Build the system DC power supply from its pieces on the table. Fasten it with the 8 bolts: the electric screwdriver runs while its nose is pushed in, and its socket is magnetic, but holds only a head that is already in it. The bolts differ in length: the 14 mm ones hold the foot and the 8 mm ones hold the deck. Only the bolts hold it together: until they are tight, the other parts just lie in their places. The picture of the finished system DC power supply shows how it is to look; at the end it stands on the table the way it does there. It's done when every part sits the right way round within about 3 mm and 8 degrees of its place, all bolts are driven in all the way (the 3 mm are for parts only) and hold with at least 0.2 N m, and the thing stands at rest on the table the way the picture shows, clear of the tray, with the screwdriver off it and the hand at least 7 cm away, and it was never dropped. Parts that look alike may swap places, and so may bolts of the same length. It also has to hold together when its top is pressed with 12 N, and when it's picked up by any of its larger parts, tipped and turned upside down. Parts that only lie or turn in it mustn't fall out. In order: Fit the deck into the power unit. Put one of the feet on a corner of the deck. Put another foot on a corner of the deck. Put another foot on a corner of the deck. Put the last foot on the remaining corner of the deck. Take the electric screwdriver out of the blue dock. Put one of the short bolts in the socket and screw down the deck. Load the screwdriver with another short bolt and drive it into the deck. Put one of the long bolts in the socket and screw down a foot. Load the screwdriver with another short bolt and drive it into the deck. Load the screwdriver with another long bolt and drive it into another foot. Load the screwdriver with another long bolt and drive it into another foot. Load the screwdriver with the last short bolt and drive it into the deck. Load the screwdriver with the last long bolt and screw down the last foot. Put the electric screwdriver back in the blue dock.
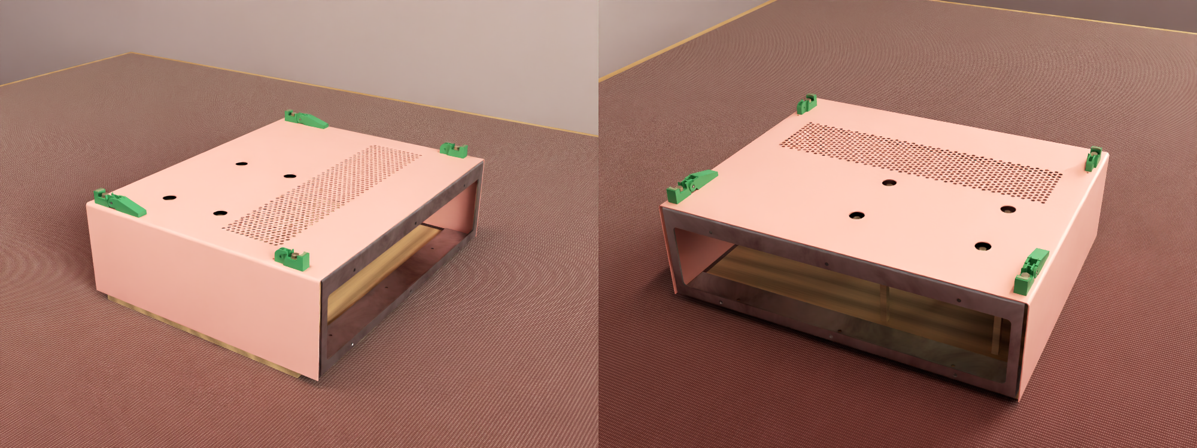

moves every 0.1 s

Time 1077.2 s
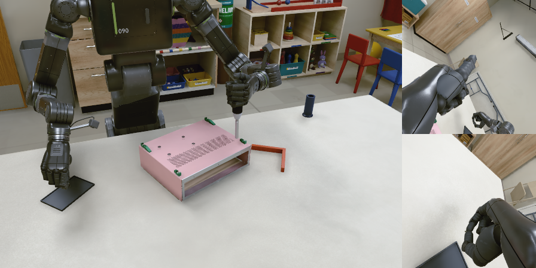C531 R398675461495600493517494402000t518539606i519552608m507543570r490541563l478540557e352643550 L512610495401498485485499599000t566405580i522459576m505467569r489469567l471454576e538634599

R513469491499481501500e485485475
R514469494499481501500 L493501497502501500500
R515469496499481502500 L482504491506504501500
R516468498499480502500 L469508485509508502500
R516468500499480502500 L460512480513511504500
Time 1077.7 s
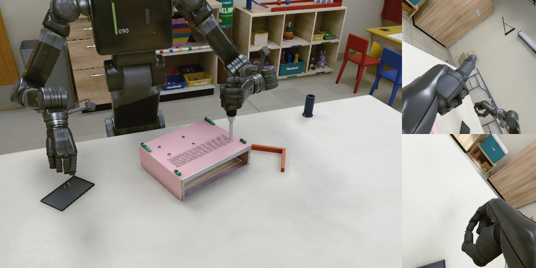C531 R405660458494599489550494413000t518539606i519552608m507543570r490541563l478540557e346636538 L506612492400497491491492599000t566405580i522459576m505467569r489469567l471454576e537634595

R516468502499480502500 L453513478515512504500
R516468502499481502500 L450512480515512502500
R516468504499481501500 L448511482515513500500
R516469507499481501500 L447511484515513498500
R516468510499480502500 L445509486515513496500m500498495
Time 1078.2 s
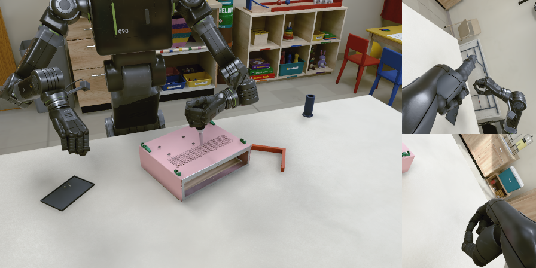C531 R413644459494599485576495436000t518539606i519551608m507543570r490541563l478540557e345628528 L481619482401491512514466593000t566405580i522459576m505467569r489469567l471454576e531632577

R517468512499480502500 L445507489515512494500
R517468514499481502500 L446505492515511493500
R517469516499481502500 L447505495515511491500
R518468517499480502500 L449506497514511489500
R517468517499480502500 L452507497513510487500
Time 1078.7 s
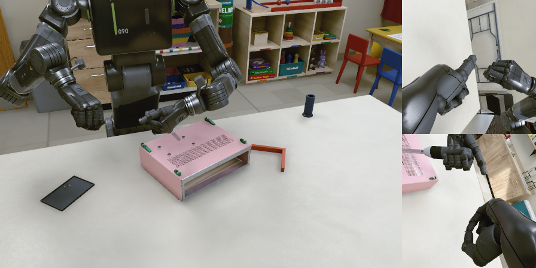C531 R422628465496598481594497466000t518539606i519551608m507543570r490541563l478540557e348621518 L453624478405497531527441576000t566405580i522459576m505467569r489469567l471454576e522626559

R517469517499481502500 L457508499512508486500
R518470519499481502500 L460507501512507485500
R518472522499481502500 L468506502510506486500
R516473525499480502500 L476504502507504489500
R515475527499480502500 L486503502504502492500
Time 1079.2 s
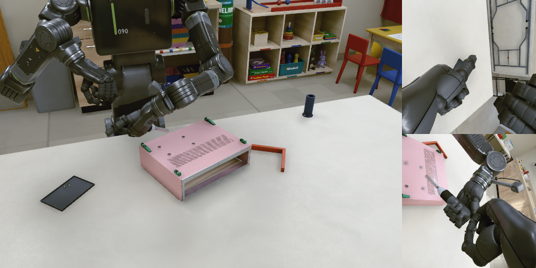C531 R430614474499598478600501500000t518539606i519551608m507543570r490541563l478540557e354614509 L434629478410509543521422560000t566405580i522459576m505467569r489469567l471454576e512617546

R516478529499481502500
R516491527500482502500
R515507521500484502500
R510520511500489502500e507512506
R505525502500494501500
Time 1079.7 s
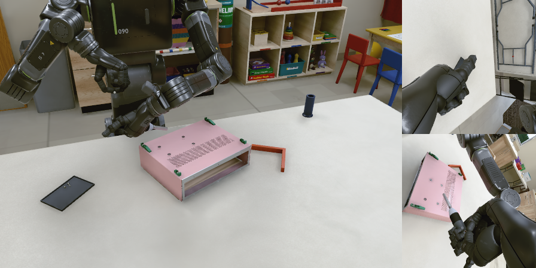C531 R437613484502597477596505529000t518539606i519551608m507543570r490541563l478540557e360614507 L433629478411511544519421559000t566405580i522459576m505467569r489469567l471454576e511616545

R502519498
R500509499
hold
hold
L501498502
hold
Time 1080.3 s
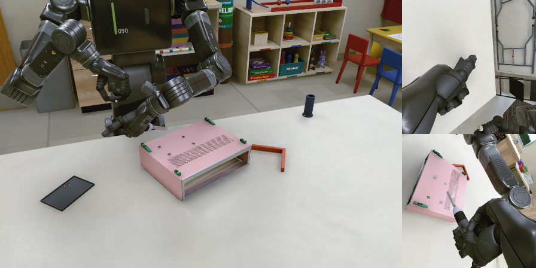C531 R437618484503597478595504531000t518539606i519551608m507543570r490541563l478540557e360616509 L433629478411511544519421559000t566405580i522459576m505467569r489469567l471454576e511616545

R501499501
hold
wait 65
L504500498500498500500
L508503492501494502500
L515506485501490504500
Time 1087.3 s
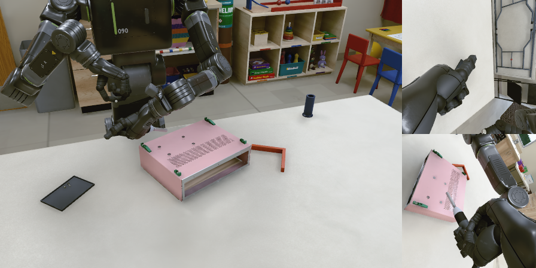C531 R437618483503597478595504531000t518539606i519551608m507543570r490541563l478540557e360616509 L435630476408509539517421559000t566405580i522459576m505467569r489469567l471454576e512617546

L520508480502486507500
R495498506499501500500 L523510477502484508500e506509509
R485498513499502499500 L523512477502483508500
R474503520499503499500 L522511477502483507500
R467511525499504498500 L521508477502483507500
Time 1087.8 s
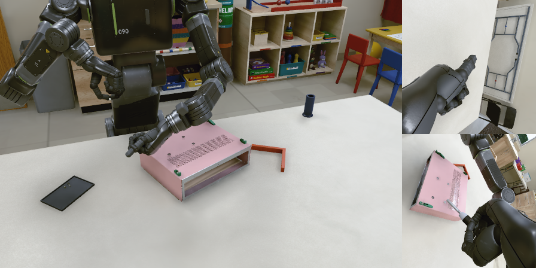C531 R430619489503597476596504527000t518539606i519551608m507543570r490541563l478540557e353618512 L446636462401494512512421561000t565405580i522459576m505467569r489469567l471454576e513622550

R471525521499505498500 L519505476502482508500
R483540511500506497500 L516502476502482508500
R497549500500507497500 L513496479502483508500
R505551494499507498500 L511491480503483508500
R510551491498506498500e502520526 L509486481503483508500
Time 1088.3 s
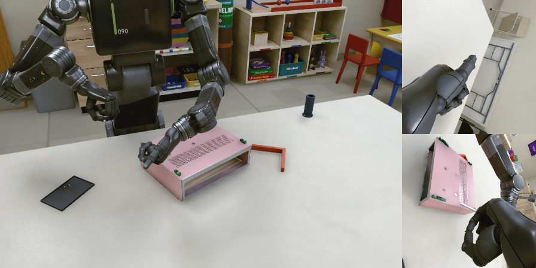C531 R425641491505597475599499516000t518539606i519551608m507543570r490541563l478540557e340626529 L453635449404479482506421561000t565405580i522459576m505467569r489469567l471454576e511626553

R512550490499505498500 L506483482502484508500
R512550490499505498500 L504483486502486507500
R510551490498506498500 L504487490502489505500
R510551491498506497500 L503491494501493503500
R511550492498506497500e514518518
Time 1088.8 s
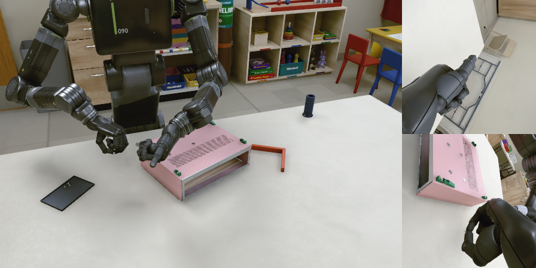C531 R430668485506596473600495507000t518539606i519551608m507543570r490541563l478540557e344635540 L455628442412470463502420560000t565405580i522459576m505467569r489469567l471454576e510627554

R512550492498505498500 L501498501501499500500
R512549492498505498500
R509542493499505498500 L501498501501500500500
R507533495499504498500
R504519497
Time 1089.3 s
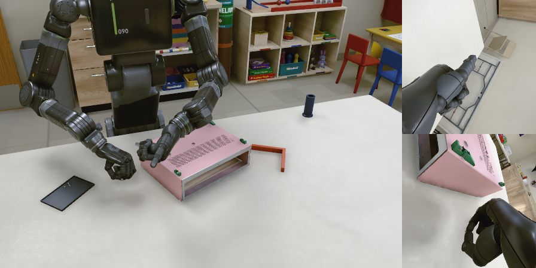C531 R434690482507595471600492499000t518539606i519551608m507543570r490541563l478540557e351641545 L456629442412470463502420560000t565405580i522459576m505467569r489469567l471454576e510627554

hold
R501500501
hold
hold
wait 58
R501497502t500502499i501498498
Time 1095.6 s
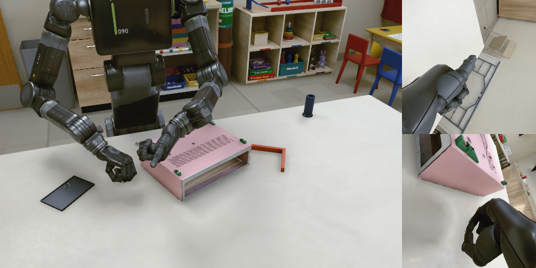C531 R435691481507595470600492499000t518539606i519551608m507543570r490541563l478540557e352642546 L455629442412470463502420560000t565405580i522459576m505467569r489469567l471454576e510627554

R500487504500499501500t500504498i501496497m500500499r500500498l501500498
R500475508500497503500i501495497m500500497r500500497
R499461511500494505500l501501498e494493491
R497453515501492506500m500500497r500500497l500501498
R497448516501492506500m500500497l500500498
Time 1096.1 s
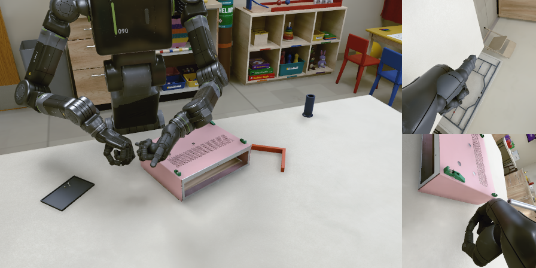C531 R434674486504596471600499508000t517539606i519551608m507543567r490541559l479541554e349639543 L456628442412470463502420560000t565405580i522459576m505467569r489469567l471454576e510627554

R497448517501492507500m500500497r500501497l500500498
R498448517501492507500i501497498m500501498l500501498
R501450516501491507500l500501499
R509466510501490508500
R518483503501490508500i500496498
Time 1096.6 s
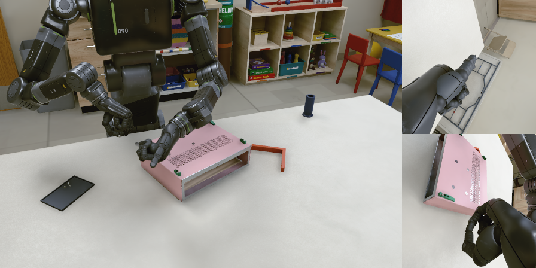C531 R435653492496596472597511523000t517539606i520551608m507544564r490542557l478541552e350633530 L455628442412470463502420560000t565405580i522459576m505467569r489469567l471454576e510627554

R522500497501492507500t500505498
R520509493501494505500t501505498r499501500e526502488
R517512493501496504500i501496497m500501499r499501499l500500499
R515511495500497503500i501495497
R510506498500498501500
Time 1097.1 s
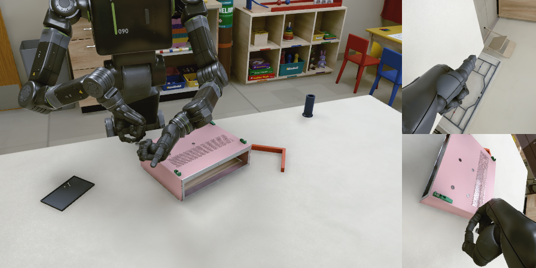C531 R444657489490596473593518531000t517539606i519551608m507545563r490543556l478541551e363633523 L456628442412470463502420560000t565405580i522459576m505467569r489469567l471454576e510627554

R504502500500499500500
hold
hold
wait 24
Ri501496497
hold
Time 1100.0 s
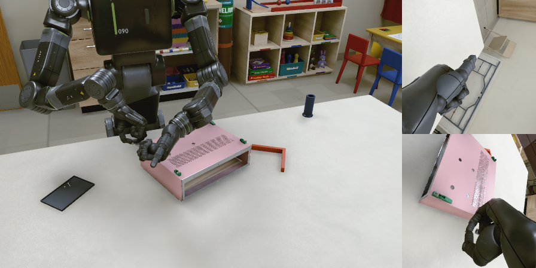C531 R444657489491596473593518532000t517539606i519551608m507545563r490543556l478541551e363633523 L456629442412470463502420560000t565405580i522459576m505467569r489469567l471454576e510627554

hold
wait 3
R502499502
R504500502
R505501502500499501500
R505501502
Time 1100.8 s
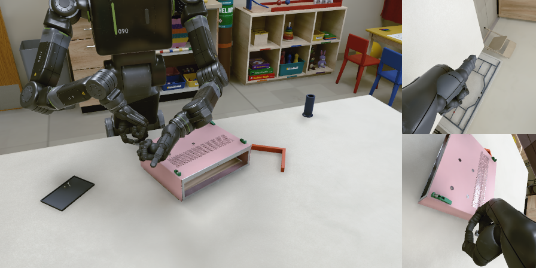C531 R445658489490596473593518532000t517539606i519551608m507545563r490543556l478541551e365633523 L456629442412470463502420560000t565405580i522459576m505467569r489469567l471454576e510627554

R505500501
R505498501
R504497500
hold
hold
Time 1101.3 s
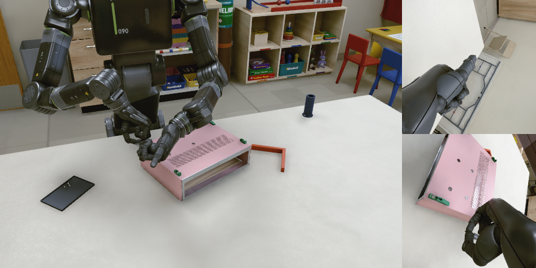C531 R447658489490596473593519533000t517539606i519551608m507545563r490543556l478541551e366633522 L456629442412470463502420560000t565405580i522459576m505467569r489469567l471454576e510627554

hold
hold
Rt502505497
hold
hold
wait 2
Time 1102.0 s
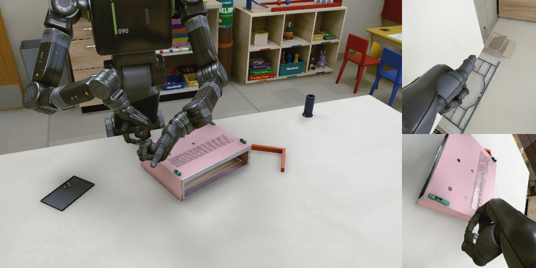C531 R447658489490596473593519533000t518539606i519551608m507545563r490543556l478541551e366633522 L456629442412470463502420560000t565405580i522459576m505467569r489469567l471454576e510627554

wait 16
R500499500
R501499499
hold
R501499500
R501498500
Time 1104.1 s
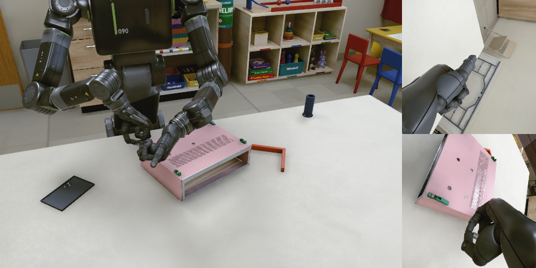C531 R447658488490596473593519533000t518539606i520550607m507545563r490543556l478541551e367633522 L456629442412470463502420560000t565405580i522459576m505467569r489469567l471454576e510627554

hold
R501498501t500504498 Li500500496
R500498501
R499498500
R499499499
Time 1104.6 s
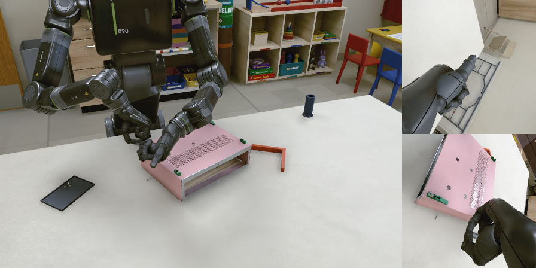C531 R447657488490596473593519533000t518540606i520550607m507545563r490543556l478541551e367632521 L456629442412470463502420560000t565405580i522460576m505467568r489469567l471454576e510627554

R500500499
R502500500
R503499501
R503497501
R501496501
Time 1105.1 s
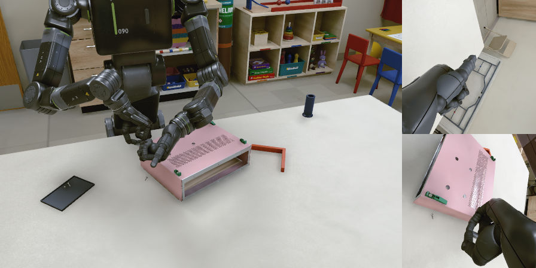C531 R448657487490596473593519533000t518540606i520550607m507545563r490543556l478541551e368632521 L456628442412471463502420560000t565405580i521460576m505467568r489469567l471454576e510627554

R500496501
R498498500
R498500499
R500501499m500499501r500500501l501500501
R502501499
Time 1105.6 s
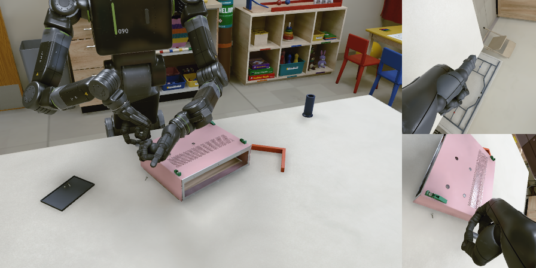C531 R448657487490596473593519533000t518540606i520550607m507545563r490543557l478541551e367632521 L456628442412470463502420560000t565405580i521460576m505467568r489469567l471454576e510627554

R503500500
R503498502
R502496502i500497499m500500501
R499495502
R498497500i501497498
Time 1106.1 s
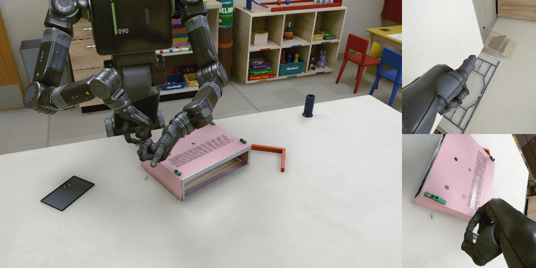C531 R448656487490596473593519533000t518540606i519550607m507544565r490543557l479541552e368632521 L456628442412470464502420560000t565405580i521460576m505467568r489469567l471454576e510627554

R497499498t500505498m500501499
R500500499r500500499l500500499
R502500500
Rm500500499
Rt499503498
Rm500499501r500500501l500500501
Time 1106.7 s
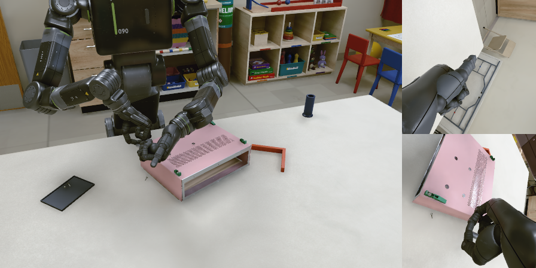C531 R448657487490596473593519533000t519540606i520550607m507545563r490543556l478541551e368632521 L456628442412471464502420561000t565405580i521460576m505467568r489469567l471454576e510627554

hold
Re485479482
Rm500500501r500500501
Rl501500501
R501499501t499504498
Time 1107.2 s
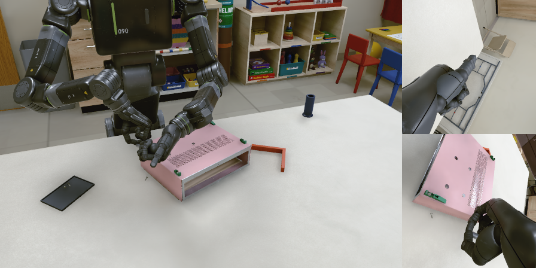C531 R448657486490596473593519533000t519540606i520550607m507544565r490542558l478541553e364627516 L456628442412471464502420560000t565405580i521460576m505467568r489469567l471454576e510627554

Rr500500499l501500500
Ri500496498m500501499l500500499
hold
Rm500500499
Ri500497498
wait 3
Rm500500501
Rr500500501l501500501
hold
Rm500500501
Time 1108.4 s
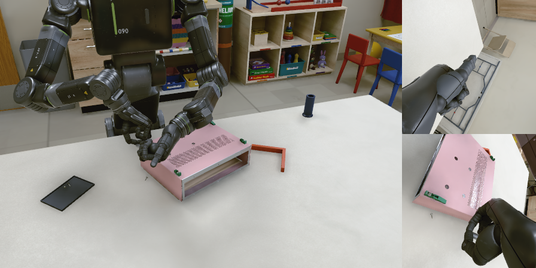C531 R448657487490596473593519533000t518540606i519550607m507544565r490542558l479541553e364627516 L456628442412471464502420561000t565405580i521460576m505467568r489469567l471454576e510627554

hold
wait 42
R499498504
R497496512
R492492515501503499500
R487486510502508498500
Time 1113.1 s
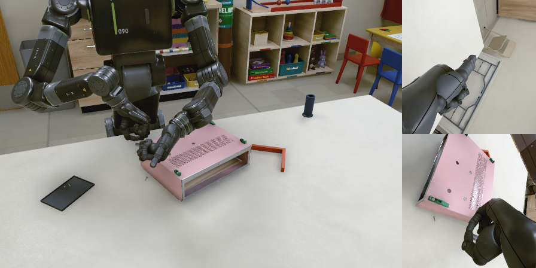C531 R446655490491596474594518530000t518540606i519550607m507544565r490542558l479541553e362627517 L456628442412470463502420560000t565405580i521460576m505467568r489469567l471454576e510627554

R483483500503514497500m500500499r500500499l500500499
R481484492504518496500m500500498r500501498
R481485487504519496500
R481487486504519496500l500500499 L500498501501500500500
R482487486504519496500
